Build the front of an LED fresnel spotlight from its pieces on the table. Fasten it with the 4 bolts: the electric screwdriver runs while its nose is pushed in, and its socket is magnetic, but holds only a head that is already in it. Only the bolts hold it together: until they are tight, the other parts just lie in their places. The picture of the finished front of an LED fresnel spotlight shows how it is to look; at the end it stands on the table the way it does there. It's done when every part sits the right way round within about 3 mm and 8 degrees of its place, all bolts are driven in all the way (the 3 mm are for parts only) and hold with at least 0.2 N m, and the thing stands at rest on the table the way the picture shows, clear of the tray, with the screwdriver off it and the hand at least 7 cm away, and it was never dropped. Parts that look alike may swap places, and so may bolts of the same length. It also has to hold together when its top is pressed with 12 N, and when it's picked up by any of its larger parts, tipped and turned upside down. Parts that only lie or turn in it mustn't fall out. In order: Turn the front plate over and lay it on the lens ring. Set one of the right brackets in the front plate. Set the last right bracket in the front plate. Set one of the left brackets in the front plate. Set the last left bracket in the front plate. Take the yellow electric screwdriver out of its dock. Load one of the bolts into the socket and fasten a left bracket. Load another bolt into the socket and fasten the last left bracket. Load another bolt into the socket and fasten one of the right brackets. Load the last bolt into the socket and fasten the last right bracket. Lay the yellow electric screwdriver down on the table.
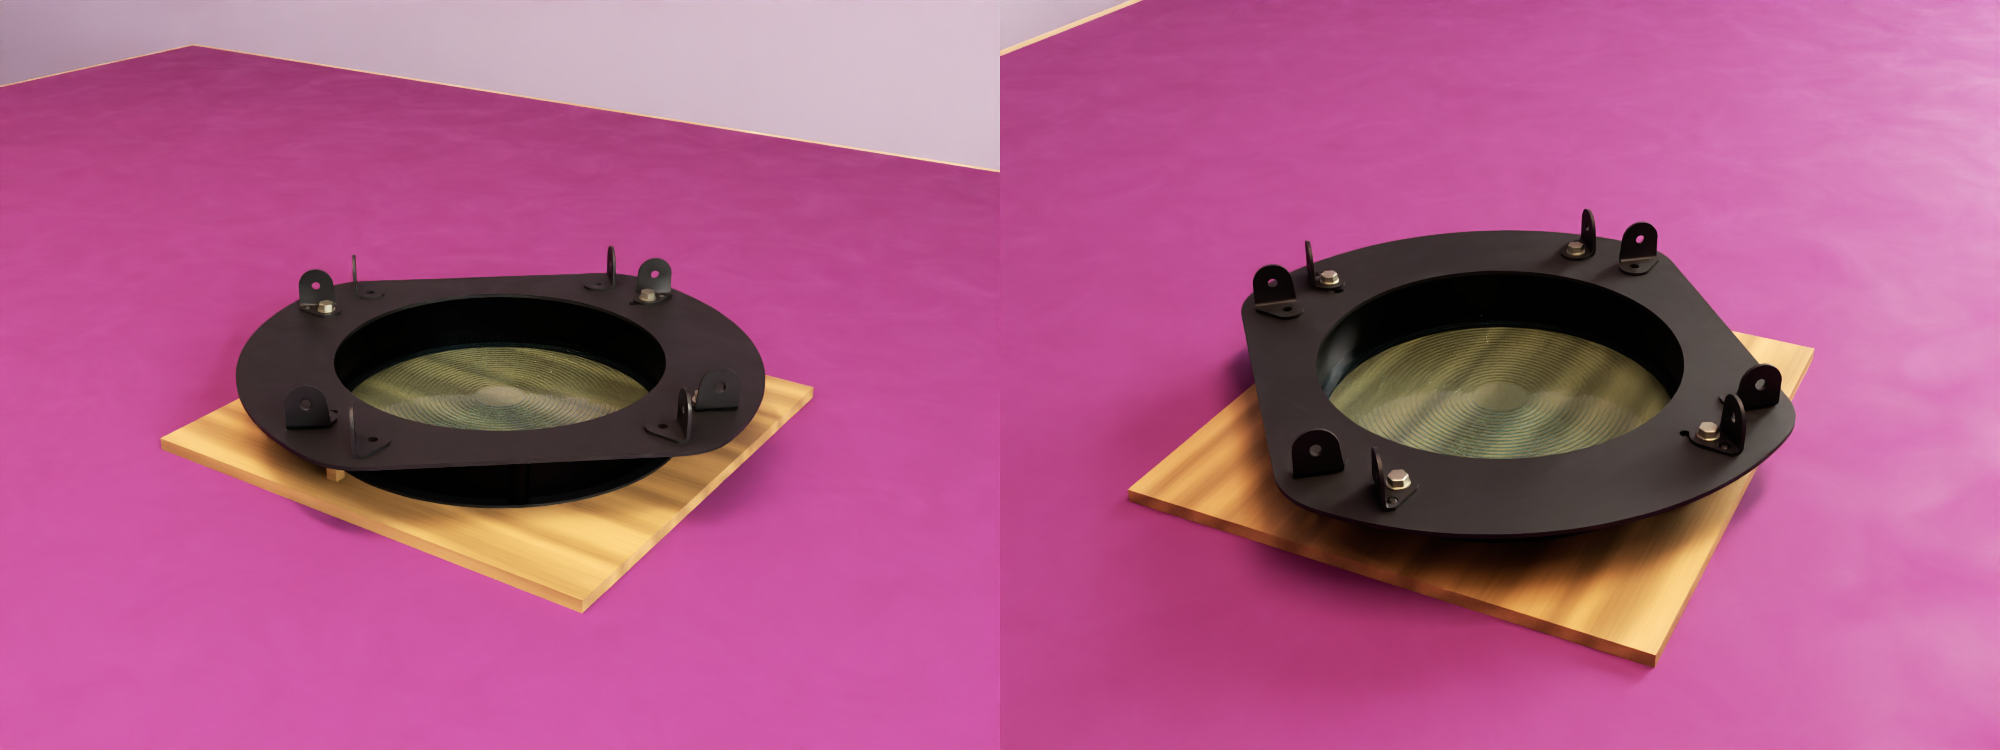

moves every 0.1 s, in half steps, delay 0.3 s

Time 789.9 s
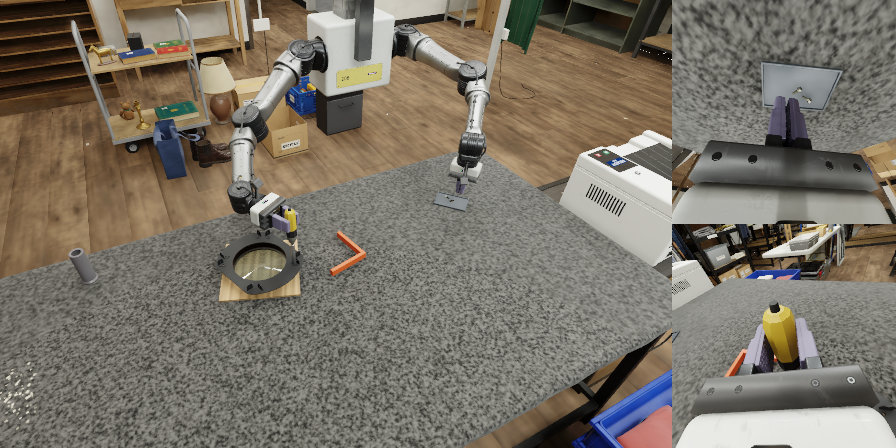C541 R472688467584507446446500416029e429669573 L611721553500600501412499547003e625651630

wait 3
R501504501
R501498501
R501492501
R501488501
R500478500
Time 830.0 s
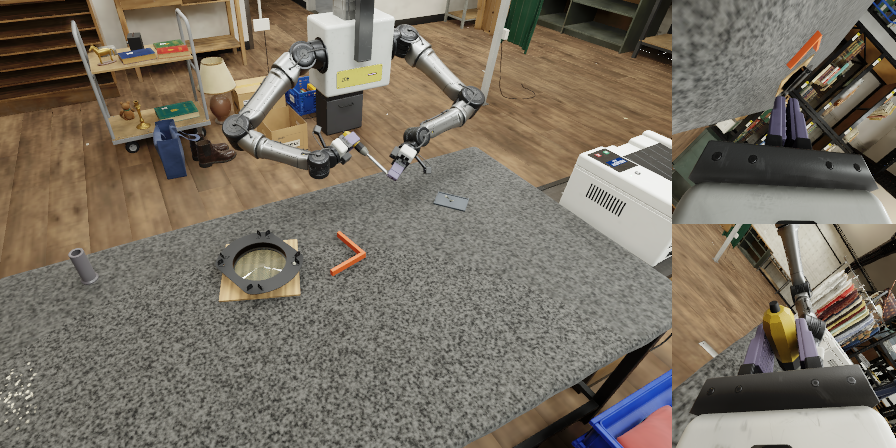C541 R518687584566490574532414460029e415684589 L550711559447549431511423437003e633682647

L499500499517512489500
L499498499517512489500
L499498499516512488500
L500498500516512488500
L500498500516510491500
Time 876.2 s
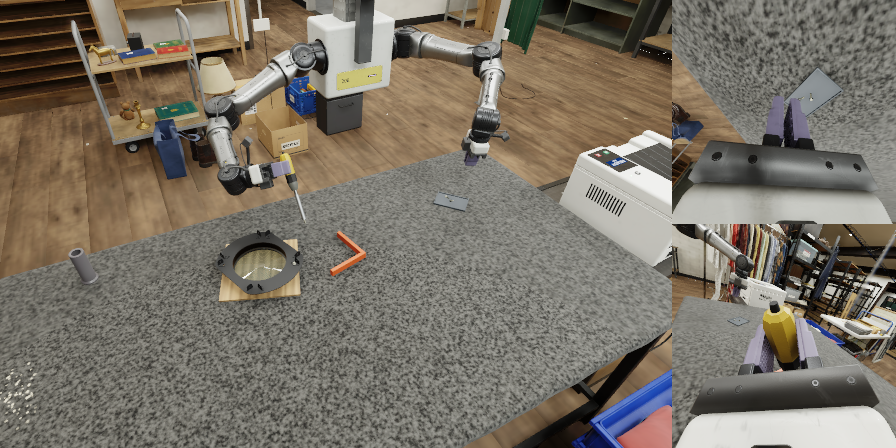C541 R466672514597475499487454412029e401669593 L620705571497599515505515401006e639638641

R438496440523530503500 L467564465489468488500
R439498442523530503500 L470560465489470488500
R439502445523530503500 L475548471492474491500
R441506446523530503500 L482536478493482493500
R442506450523530503500 L490518487496490496500
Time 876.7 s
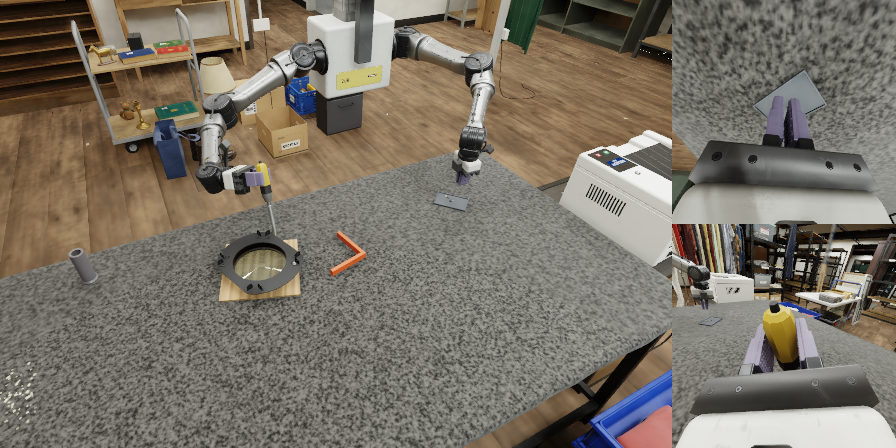C541 R450671498593481470465471411029e400666593 L614721562505600506534504406006e631645634

R443508452524530502500
R440506455524530502500 L499500499
R439506456523530503500
R439506459521530505500
R443508463520528503500
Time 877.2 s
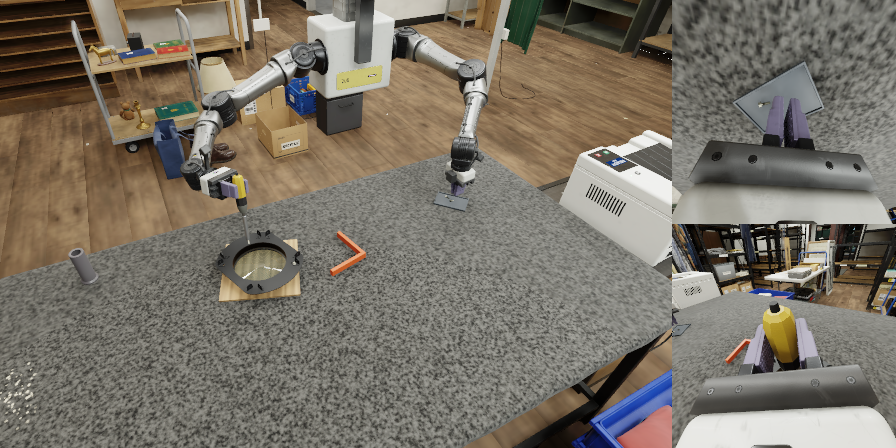C541 R435673485582492444443488419029e400664592 L610727559509600503545499411006e625650629

R457514472516520502500
R475524482510512502500
R490532493506506500500
R499536499
R500528500
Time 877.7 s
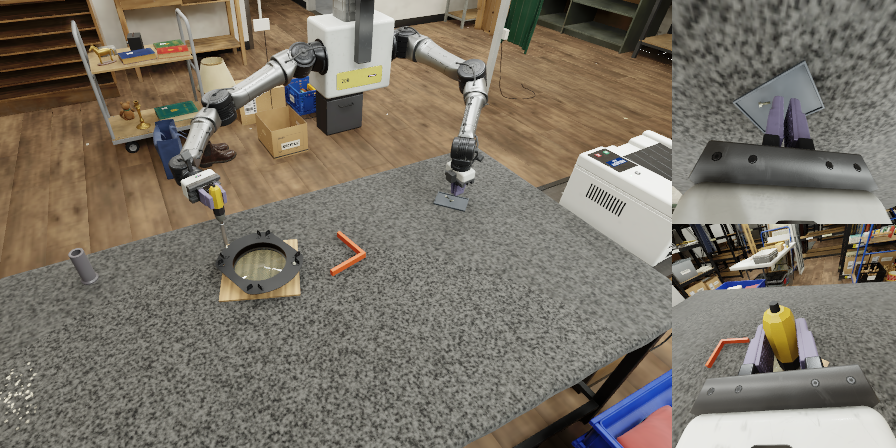C541 R421676476568505427427499432029e401661591 L610727559508600503545499411006e626650630

R500512500
hold
hold
hold
hold
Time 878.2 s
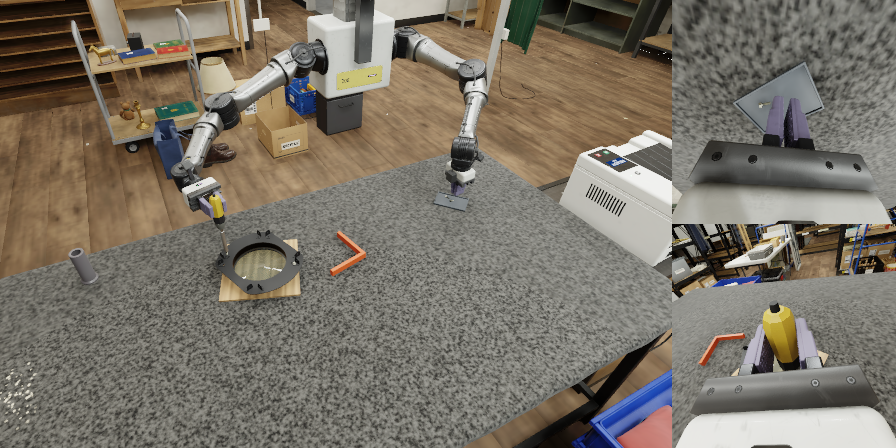C541 R420682475567507426426500433029e403664590 L611727559509600503545499411006e626650630

hold
hold
hold
hold
hold
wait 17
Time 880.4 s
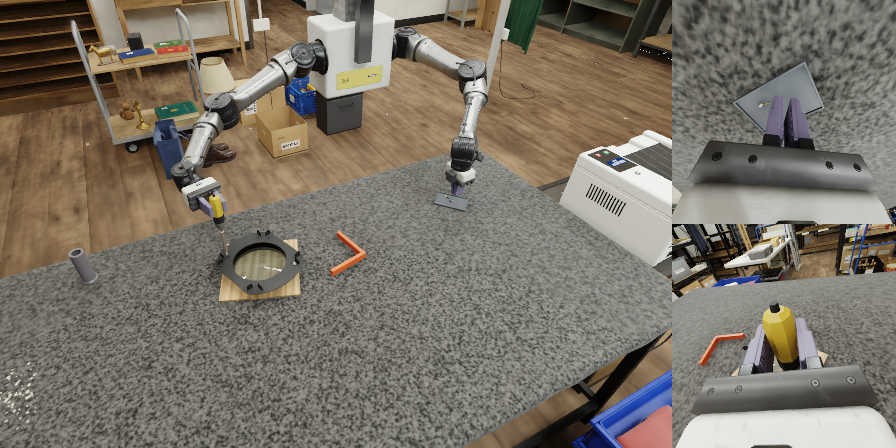C541 R420682475567507426426500433029e403664590 L610727559508600503545499411006e626650630

hold
hold
hold
hold
hold
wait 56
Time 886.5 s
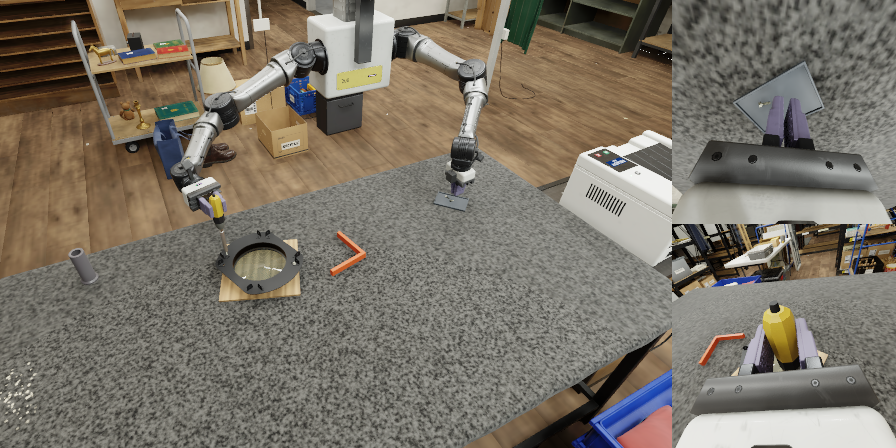C541 R420682475567507426426500433029e403664590 L610727559508600503545499411006e626650630

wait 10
R499500499
R497502494
R496502493
R496502493
R497502494
hold
R499498499
hold
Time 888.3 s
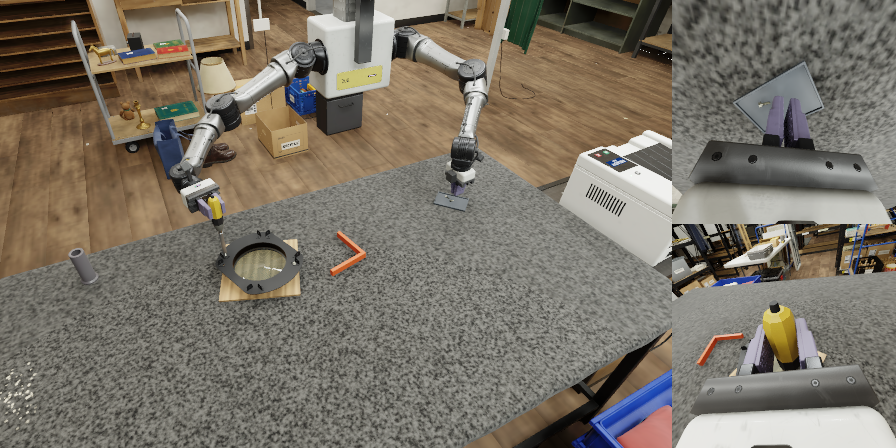C541 R420683474567507426426500433029e404665588 L610727559509600503545499411006e626650630

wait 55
R500500500
R500502500
R499504499
R499506499
hold
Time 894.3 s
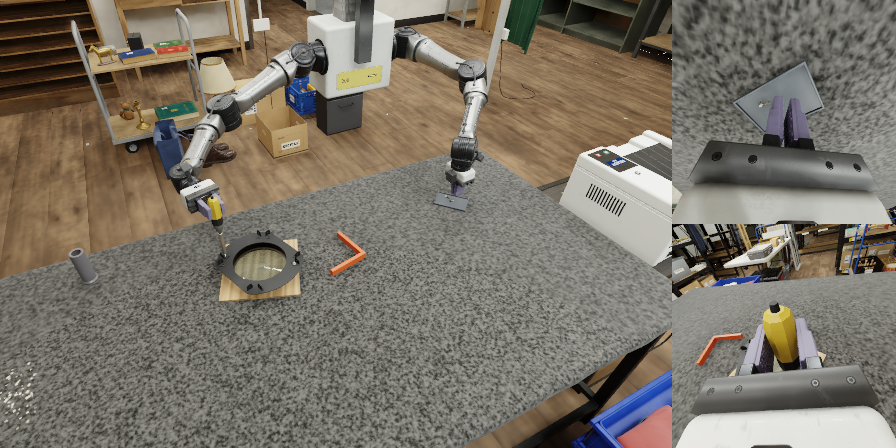C541 R419683474567507426426500433029e405665588 L610727559508600503545499411006e626650630

R500504500
hold
hold
hold
hold
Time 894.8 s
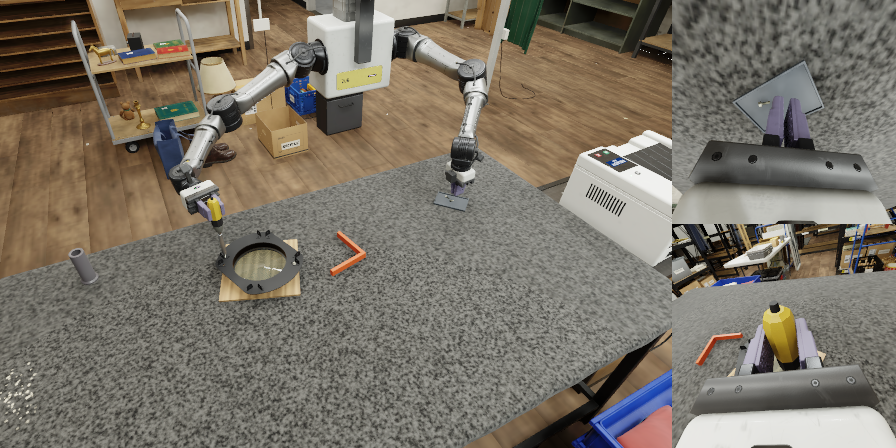C541 R419684474567506426426500433029e405665588 L610727558508600503545499411006e626650630

hold
hold
hold
hold
R503500500
R503496500
R501494501
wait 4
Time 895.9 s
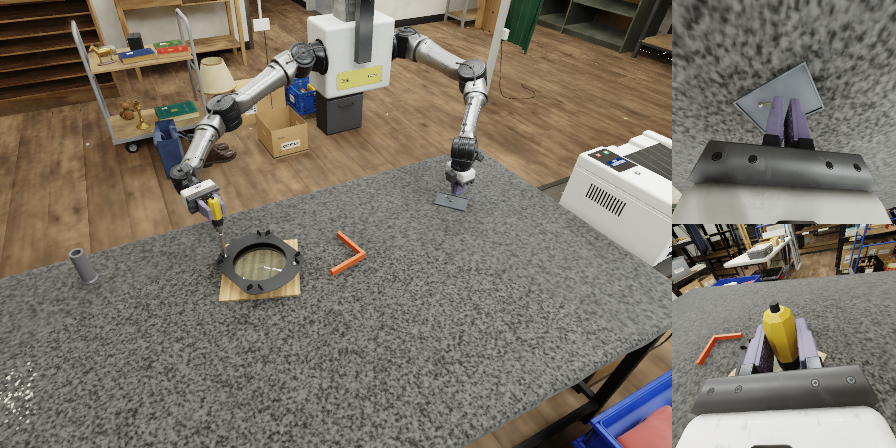C541 R420683474567507426426500433029e405665588 L611727559509600503545499411006e626650630

hold
hold
hold
hold
hold
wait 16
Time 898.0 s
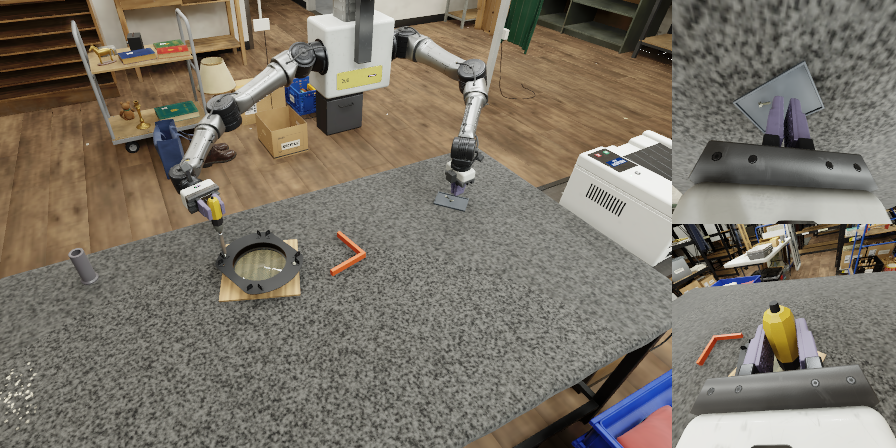C541 R419683474567507426426500433029e405665588 L610727559508600503545499411006e626650630

hold
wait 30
R500498497
hold
hold
R501498499
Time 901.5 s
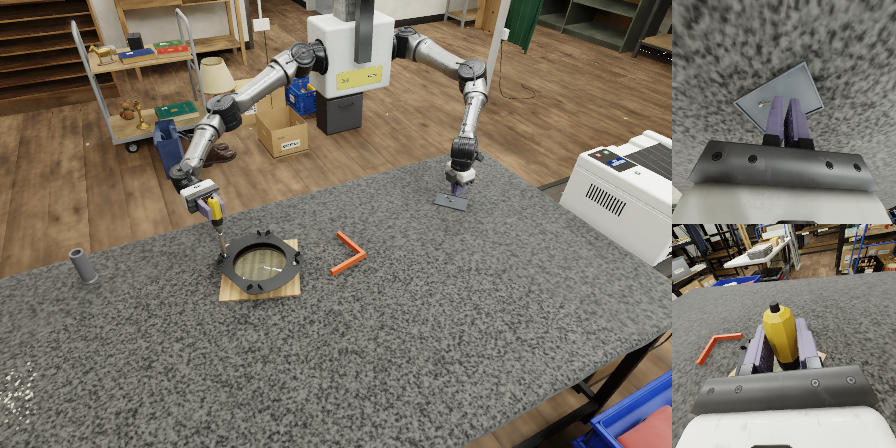C541 R419683474567507426426500433029e405665588 L610727559508600503545499411006e626650630

hold
hold
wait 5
R500500500
R500502500
R499504499
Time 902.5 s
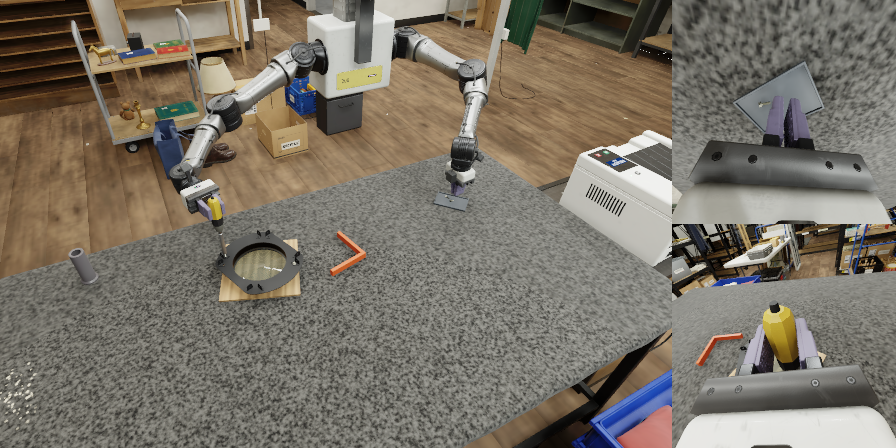C541 R420683474567507426426500433029e405665588 L610727559508600503545499411006e626650630

R499504499
R500504500
R500504500
hold
hold
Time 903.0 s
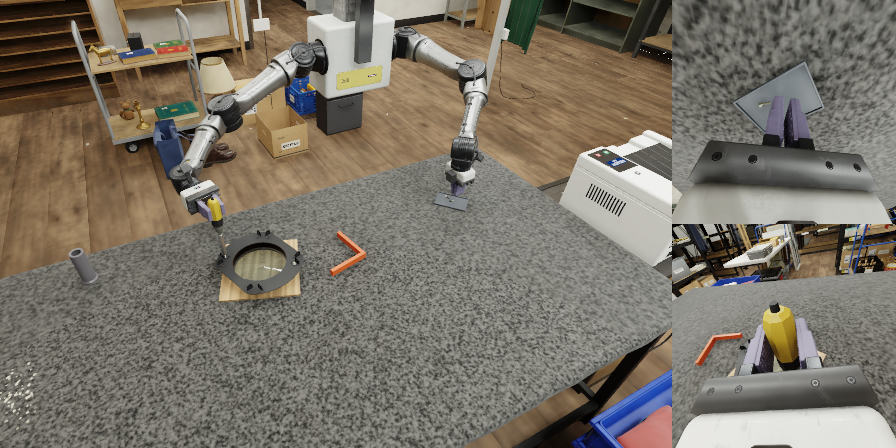C541 R419684474567507426426500433029e406666587 L610727559508600503545499411006e626650630

hold
hold
hold
hold
hold
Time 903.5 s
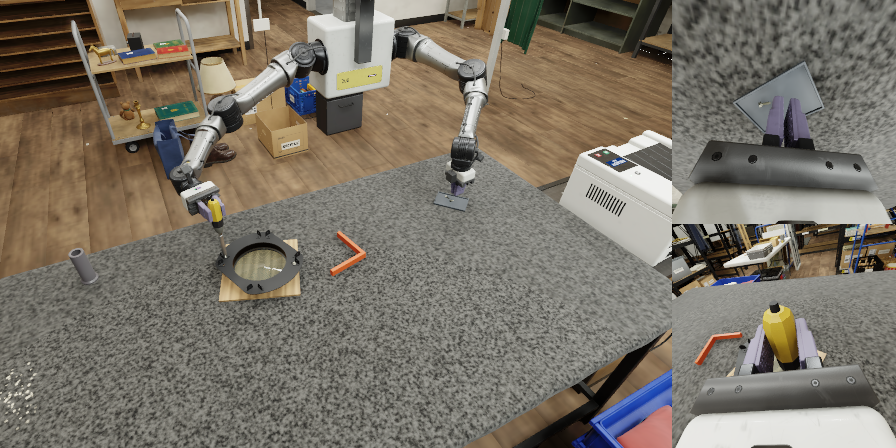C541 R419684474567507426426500433029e406666587 L610727559508600503545499411006e626650630

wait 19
R500500500 L501508501
R500502500 L503524503500502500500
R500504500 L504534504500504500500
R500506500 L501532504
R499506499 L500524503
R499504499 L500518500
R501506499 L500512500
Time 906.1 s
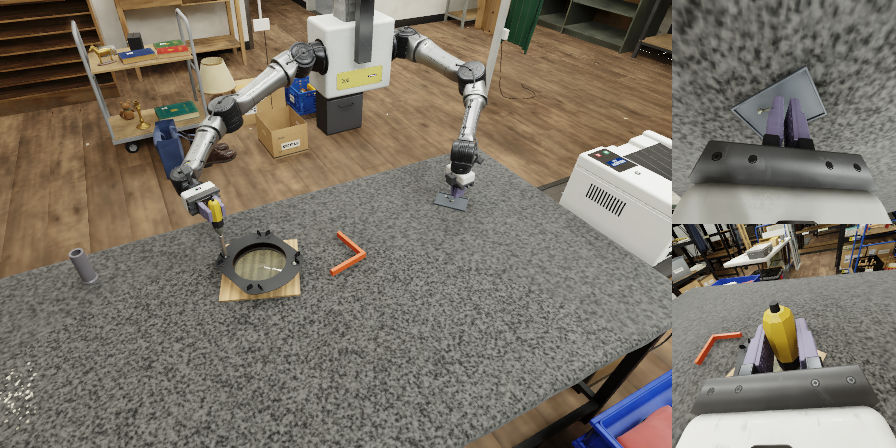C541 R420685474567507426426500433029e406666587 L611731559508600503544499410006e625653630

R501508499
R500508500 L501502501
hold
hold
R503506500 L500500500500500500494
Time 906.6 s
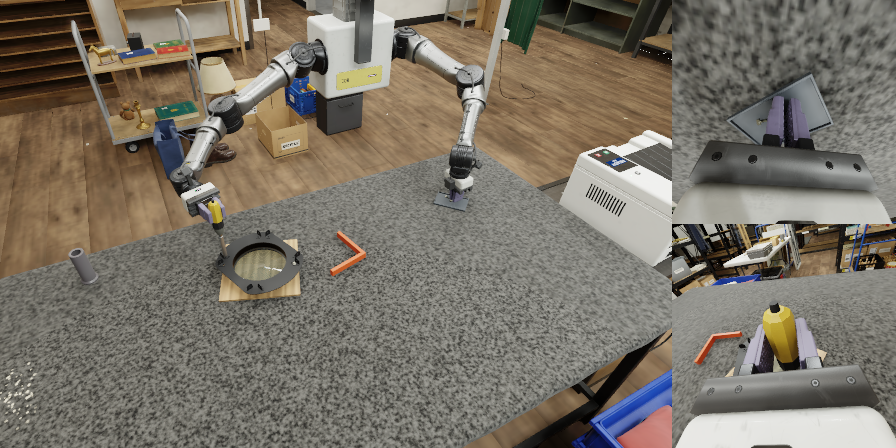C541 R419686474567507426426501433029e406667587 L611735560509600503543499410006e625655630

hold
hold
R500506500
hold
hold
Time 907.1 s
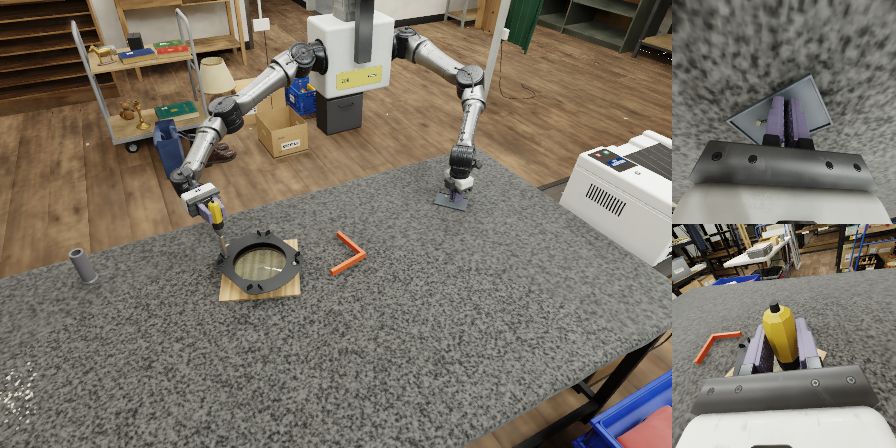C541 R419686474567507426426500433029e406667587 L611735559509600503543499410006e625656630

hold
hold
hold
hold
R501506499
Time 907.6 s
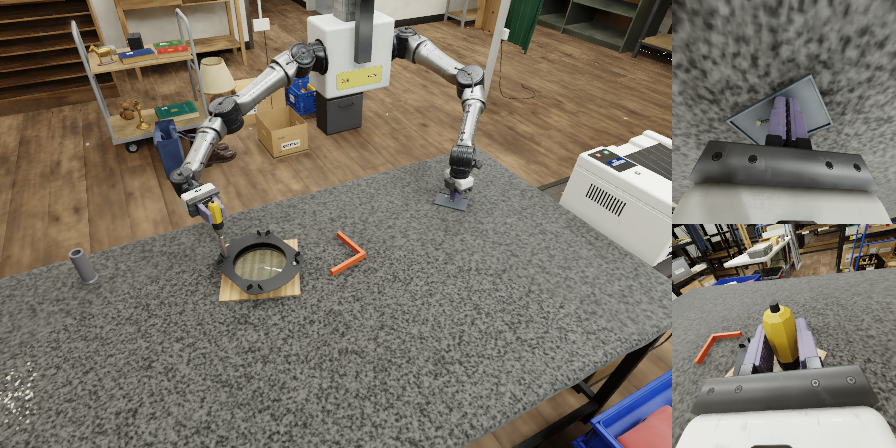C541 R419686474567507426426501433029e407667587 L611735559509600503543499410003e625656630

R501508499
L500498500e497492497
R503508500 L500492500
L500484500
L501470501
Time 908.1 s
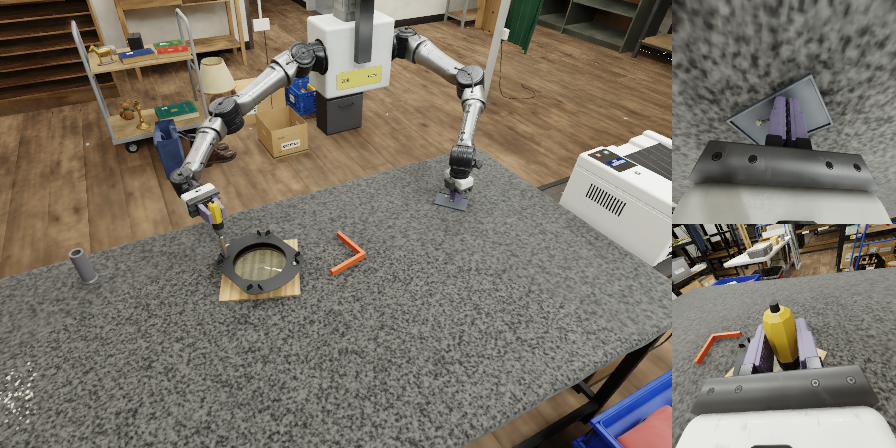C541 R419687474567507426426501433029e407667587 L611735559509600503543499410003e625656630

L503456503
R501508499 L504448502
L503448500
R500508500 L501458499
L500474500
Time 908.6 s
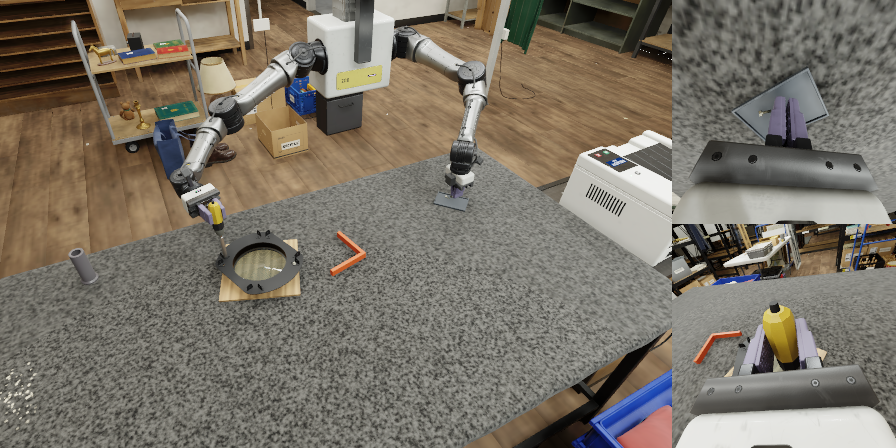C541 R419687474567507426426501433029e407667587 L611730560509600503543499410003e626651630

R501508501 L500488500
hold
hold
hold
hold
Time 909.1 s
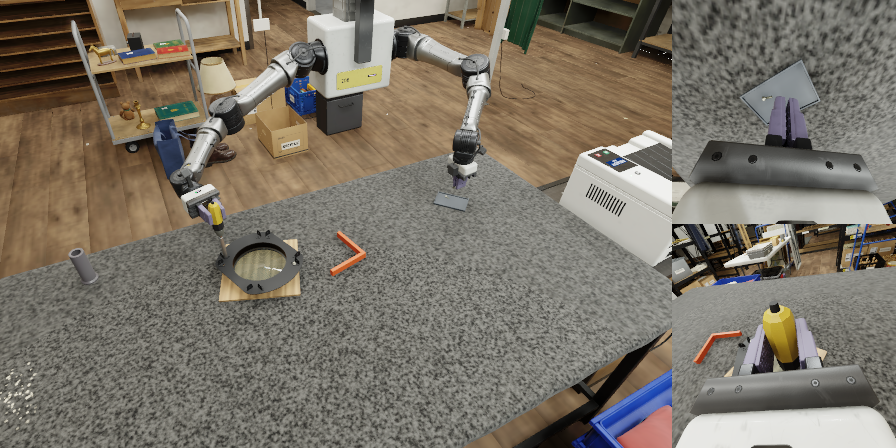C541 R419687474567507426426501433029e407667587 L611721559509600503543499410003e628646631

hold
R501508499
hold
hold
hold
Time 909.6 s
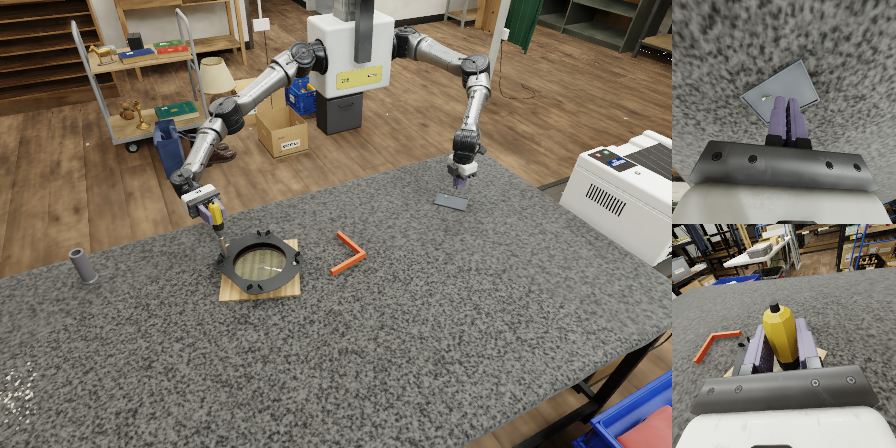C541 R419687474567507426426501433029e407667587 L611721559509600503543499410003e628646631

hold
hold
hold
hold
hold
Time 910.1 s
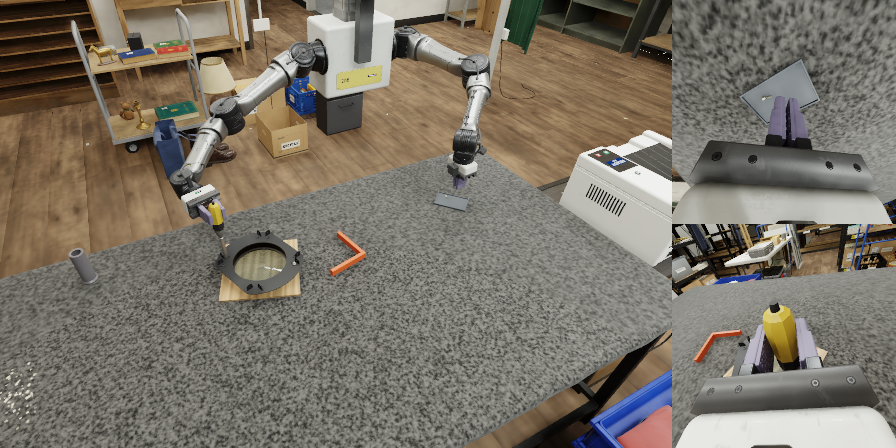C541 R419688474567507426426501433029e407667587 L611721559509600503543499410003e628646631

hold
hold
hold
hold
hold
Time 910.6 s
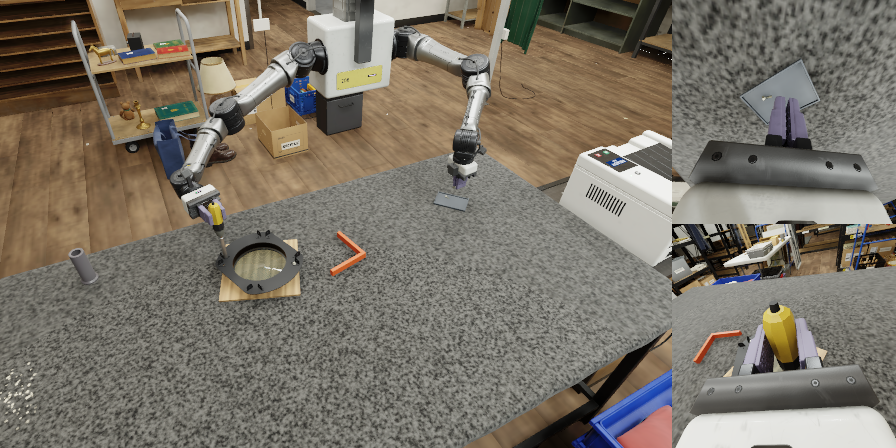C541 R419688474567507426426501433029e407667587 L611721559509600503543499410003e628646631

R501500501
R501494501
R500490500
R501484499
R499468499
R500456500
R501452501e479470509
R501450504 Le497494497
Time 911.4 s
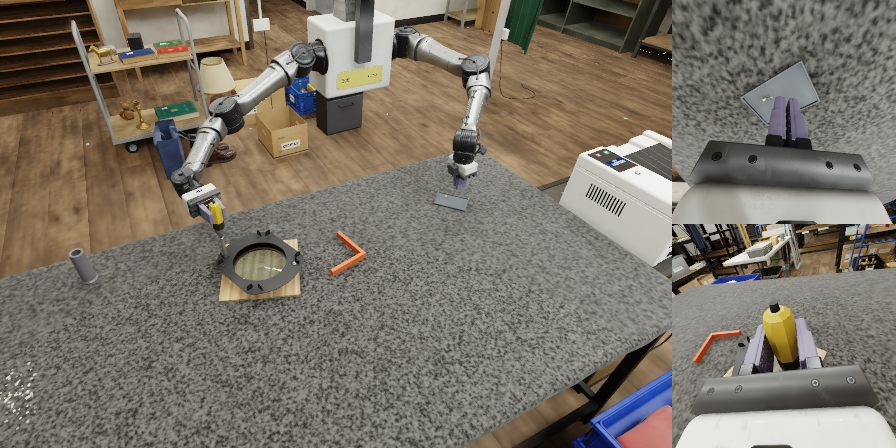C541 R420686474567507426426499433029e406667587 L611721560509600503543499410003e628646631

R500456503
R500468500
R501484499
hold
hold
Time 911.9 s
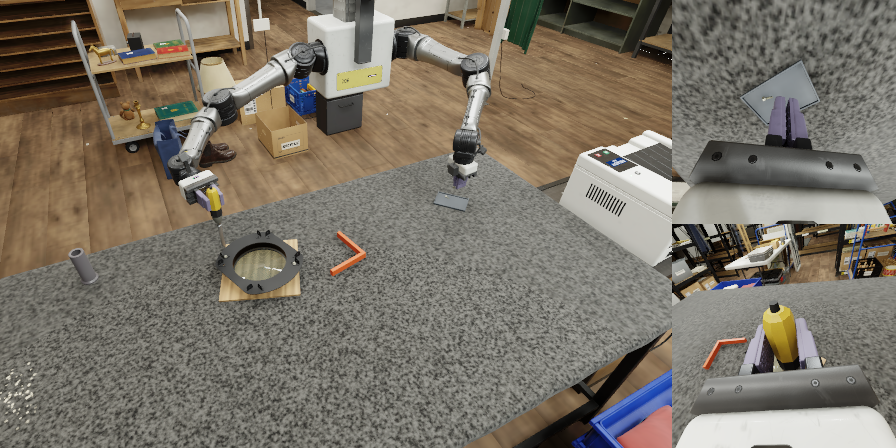C541 R420675474567507426426500433029e402660590 L611721560509600503543499410003e628645631

hold
R500498500
hold
hold
hold
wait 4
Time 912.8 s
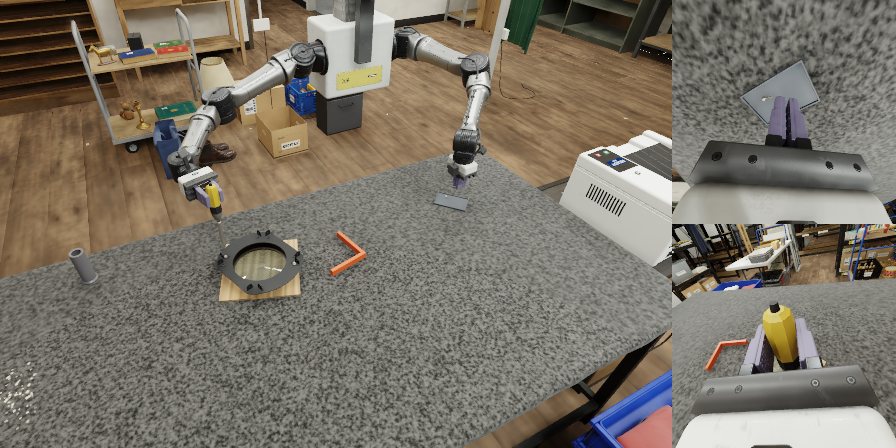C541 R420673474567507426426500433029e401659590 L611721560509600503543499410003e628645631

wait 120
R506496503497498500500
R518494510494494497500
R536490521489488494500
R556484530482482492500
R570480536476478489500
R580478540475476488500
R584478542475474488500
R584476542475474488500
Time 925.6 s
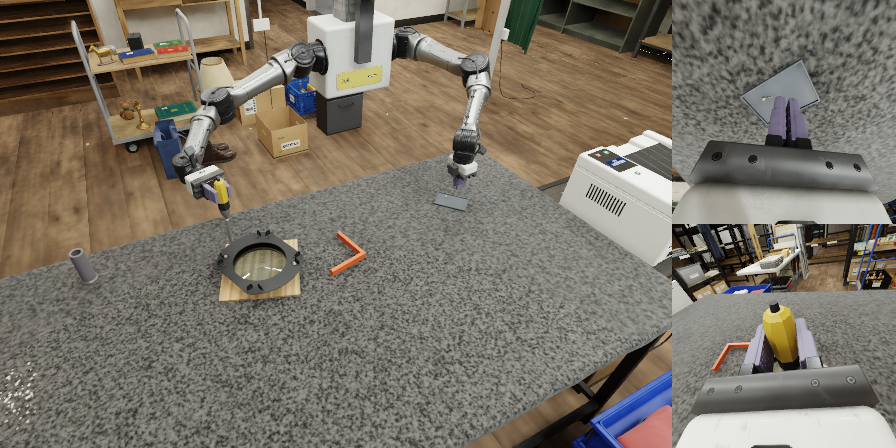C541 R427671478572499431431497428029e399660592 L611721560509600503543499410003e628645631

R581480545475474488500
R579484549475476488500
R578486553476476489500e504514502
R576488560476476489500
R573492563476478489500 L494498497500502500500
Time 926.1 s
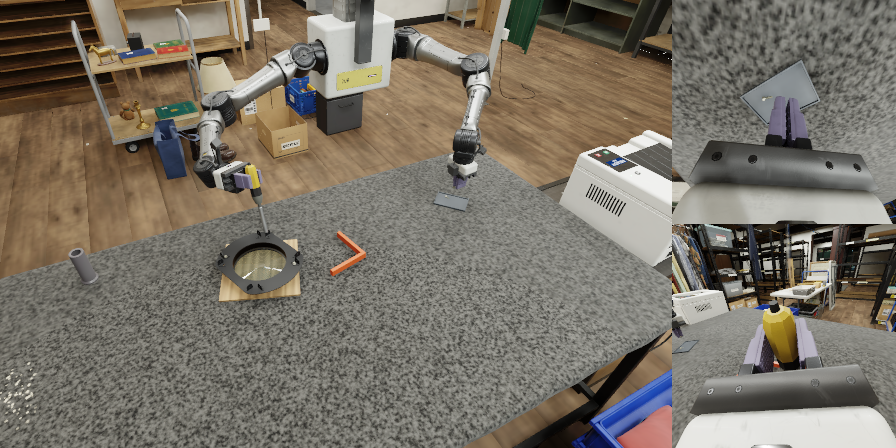C541 R448665489584477451447486416029e399665593 L611721559509600503543499410003e628645631

R573496566478478491500 L489494494500506503500
R573498568479478490500 L475488491498514504500
R572498573479478490500 L461482485498522507500
R573502577479480490500e507520502 L448478480498528510500
R573504577480480491500 L444478479497532511500
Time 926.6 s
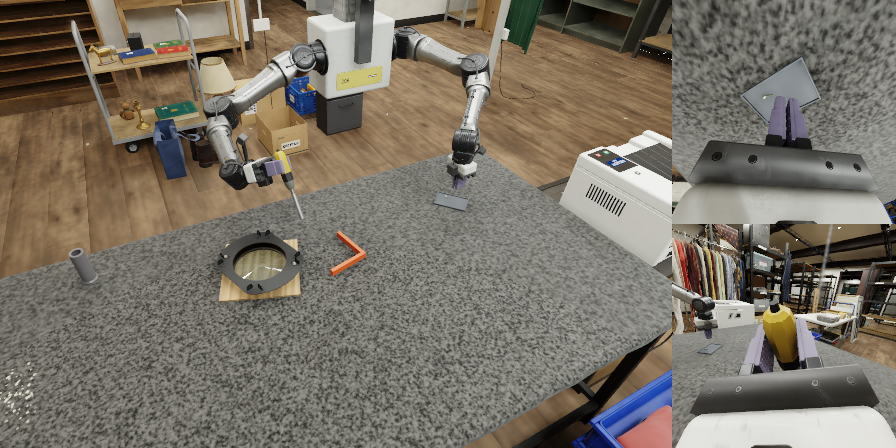C541 R468663505589462475463472412029e400670594 L610720559508600503542499409003e627645630

R574510578482480492500 L441476476497532511500
R573512580482480492500 L444476476497532511500
R571514584480482491500 L445476477497532511500
R571514590480482491500e517530500 L444476479497534511500e471496484
R570512591480482491500 L443476477497532511500
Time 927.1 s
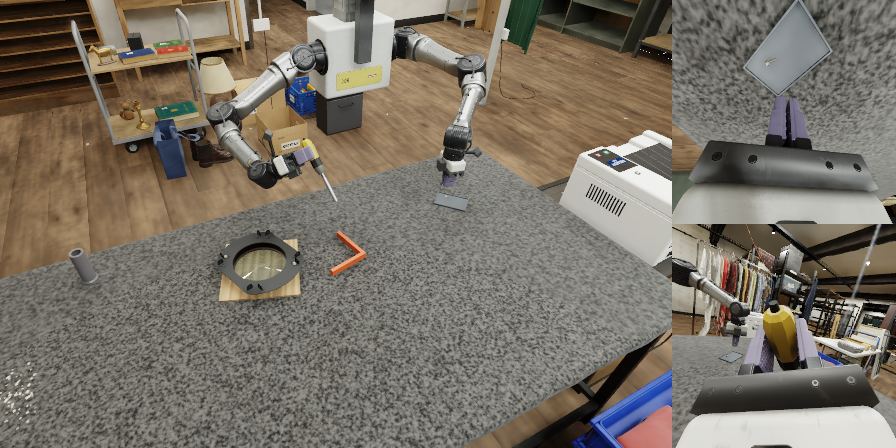C541 R487664525588452498476459412029e403676595 L598715554500600500518500402003e623645628

R567510591482482492500 L441476476497532511500
R567512588482482492500 L443476477497532511500
R569514587482482492500 L443476477497532511500
R569516581482482492500 L443476477497532511500
R567514574482482492500e554560501 L443478480497534511500
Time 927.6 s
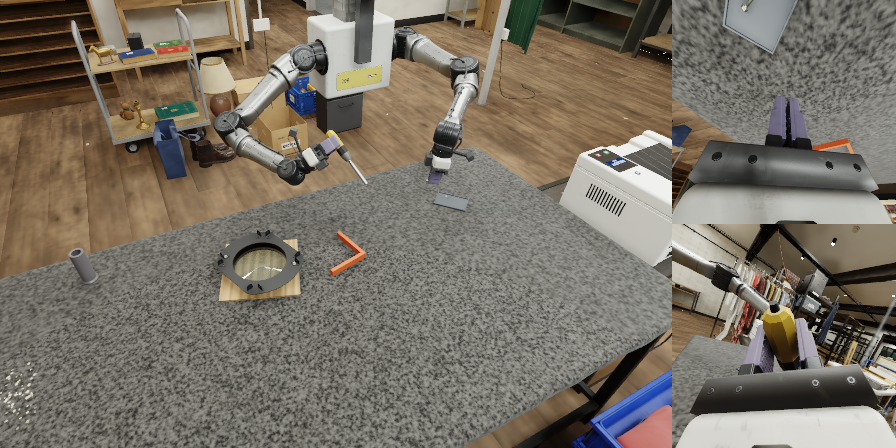C541 R505667548582447521486446417029e407685595 L583709548490600499489498401003e615645623

R560514548486486494500 L444478482497532511500
R551518515 L448478483498530510500
R536516491 L457480483497524508500
R519512485 L466486488498516507500
R510506490 L482494492500508503500
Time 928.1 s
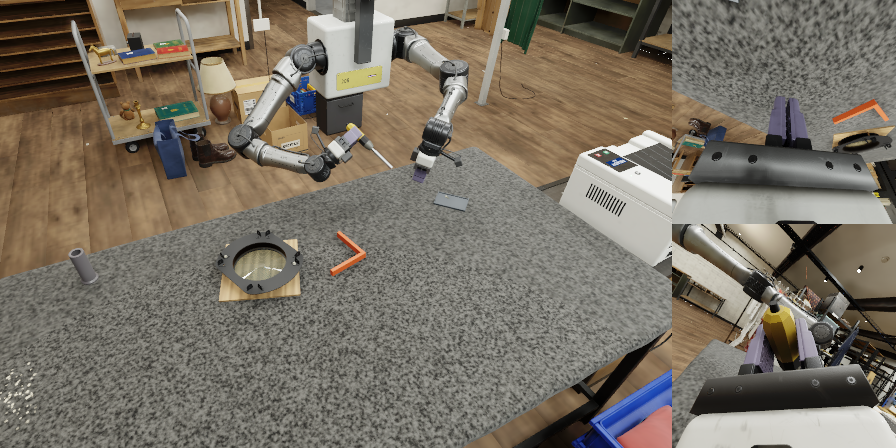C541 R522671567574446540494435424029e419698595 L568703543480598501461493408003e604646618

hold
hold
L503498500
hold
L500498500
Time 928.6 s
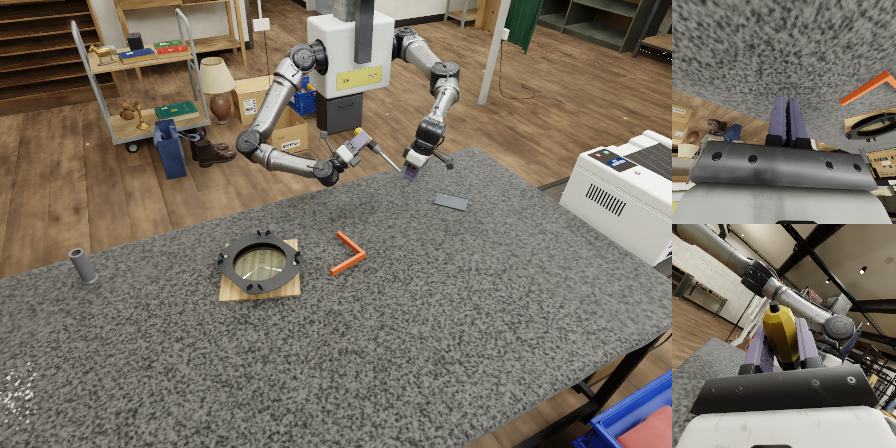C541 R527674566574446541494434425029e425700593 L561700540476597503450491414003e597647616

hold
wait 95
L499500499499502501500
L494498500
L492496500500502503500
L492494500
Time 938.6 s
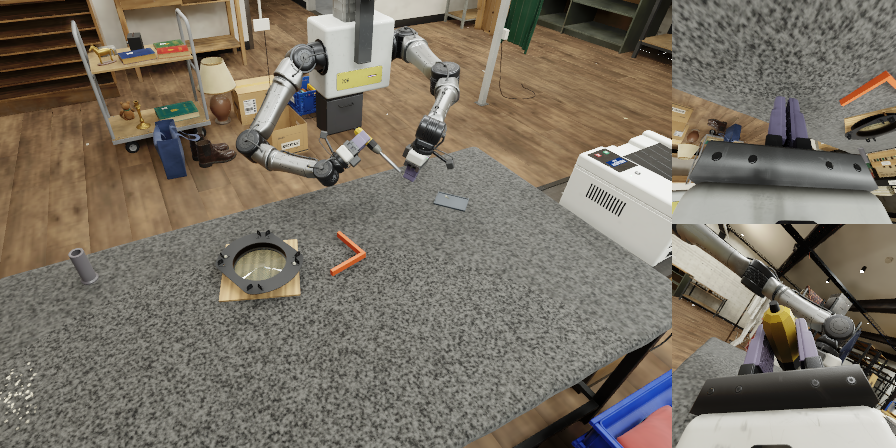C541 R527674566574446541494435425029e425700593 L561699540476597503450491414003e597647616

L494496500
L496498501e499492499
Re503506503 L497498503
hold
L499498501499500501500
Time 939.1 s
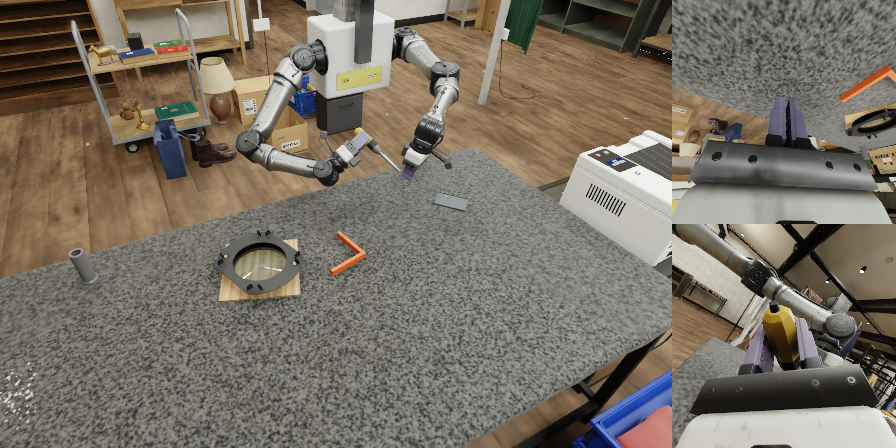C541 R527674566574446541494435425029e425700593 L560699540475597503449490415003e597647616

L499496501493496504500
L499498501488492508500
L499498501487490510500
L499500501487490510500
L497500500486490511500e535498514
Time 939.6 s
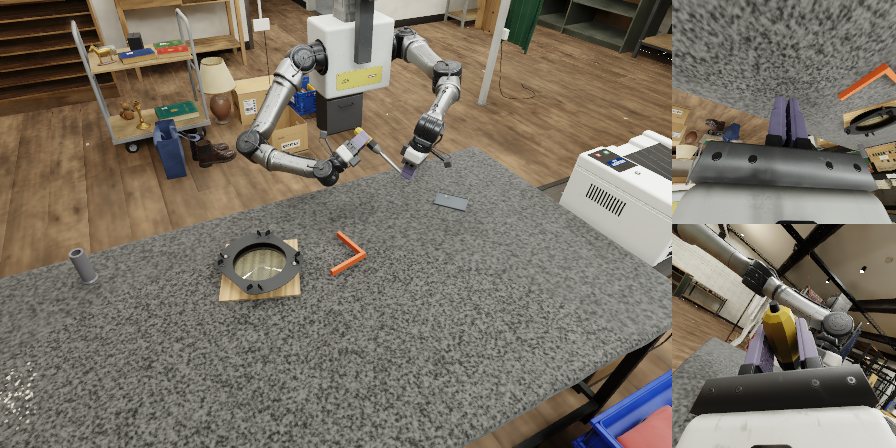C541 R527674566574446541494435425029e425701593 L559698541473596500451486414003e599646617

Re500500500 L497500500486490511500
L499498499487492510500e532500514
Re500512497 L503504500487490510500
L501494499487490510500
L501498499487490510500
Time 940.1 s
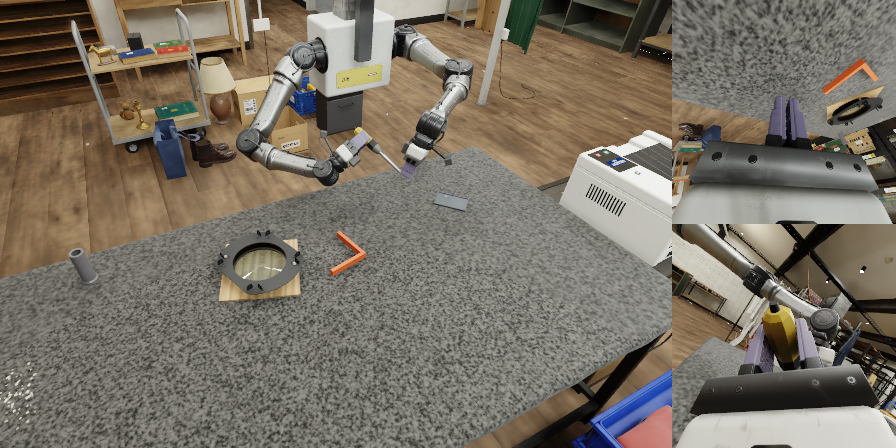C541 R527674565574447541494434425029e425700594 L559698541465593485460471413003e609646620

L503506500486490508500
L501502501484490509500
L503502500486490511500
L501502499488490508500
L501500499493494504500
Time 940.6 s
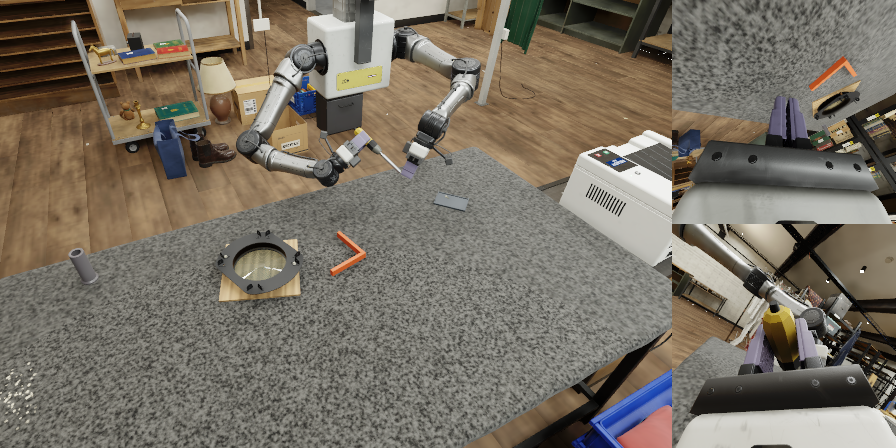C541 R527674566574447541494434425029e425701593 L559698542460587471471458414002e617646624

hold
hold
hold
hold
L500498500
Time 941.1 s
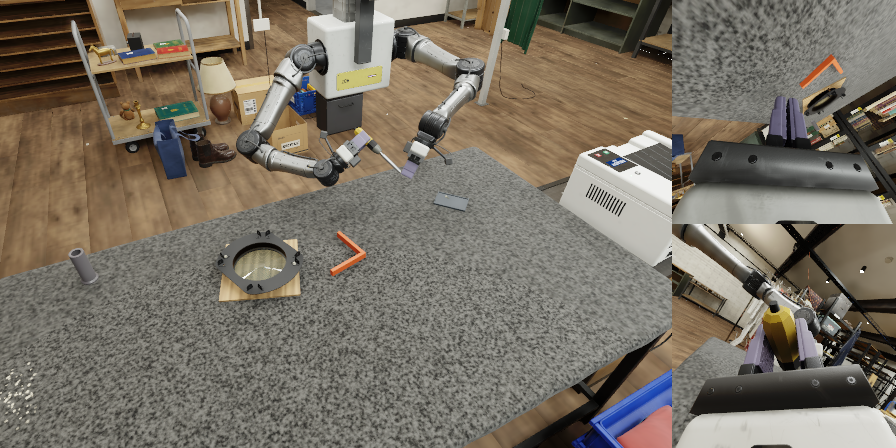C541 R527674566574446541494434425029e425701593 L559698542457582463477450416002e621647627

hold
hold
hold
hold
hold
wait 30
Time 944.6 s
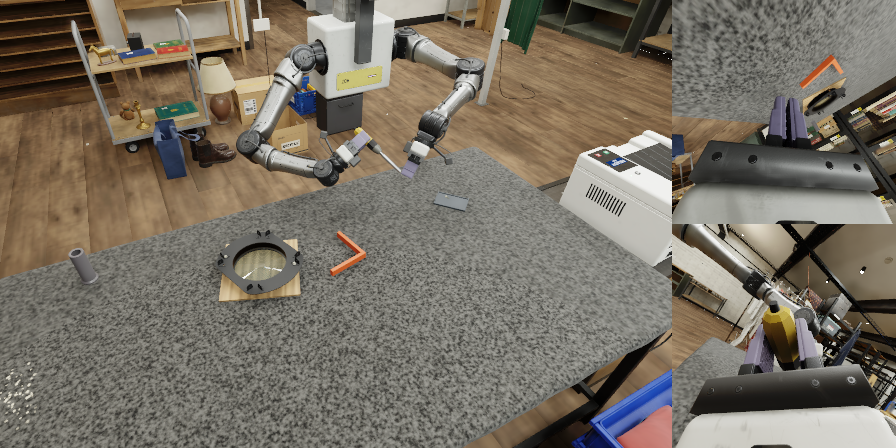C541 R527674566574446541494434425029e425701593 L559698542457582463477451416003e621647627

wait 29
L499502499500500500515
L499502499500500500507
hold
hold
hold
hold
L503498500
L517488500
L534478504
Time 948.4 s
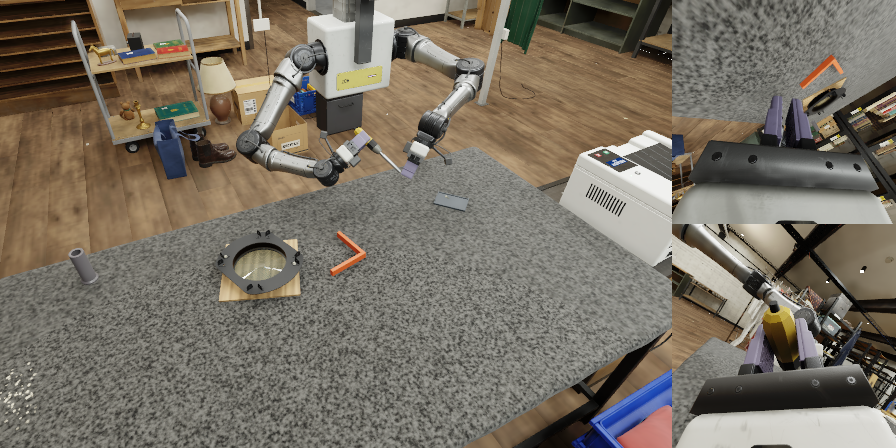C541 R527674566574446541494435425029e425701593 L559698542457582463477451416009e621647627

L555478511503504494503
R496498496 L567490519506510489503
R469496477508506506500 L572518523509516483503
R439494453515510513500 L569546526512520478503
R417496438521514519500 L563562528513522473500
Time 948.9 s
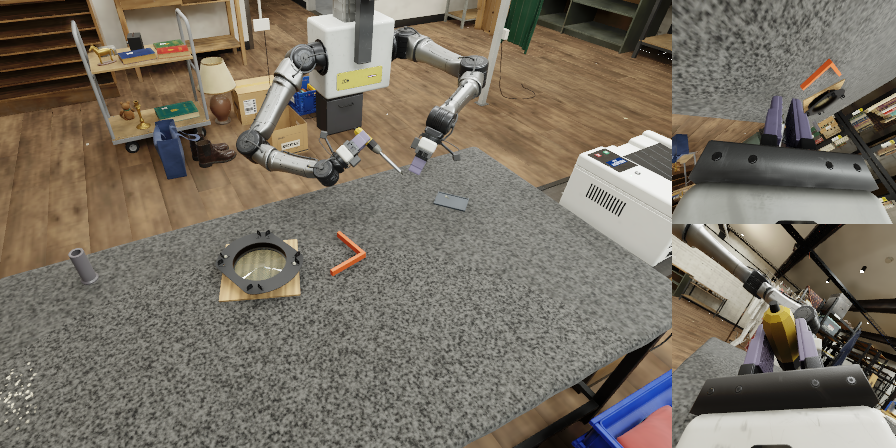C541 R527674566574446541494435425029e425701593 L567695543459584465474452416009e625646629

R413498434522514518500e432446515 L563562528513522473496e506508506
R418502434524516516500 L567562527513522473500
R422502433522516518500 L569562526513522473500
R421500431524514519500 L567564524513522473500
R414496430524514519500 L564562524513524473500
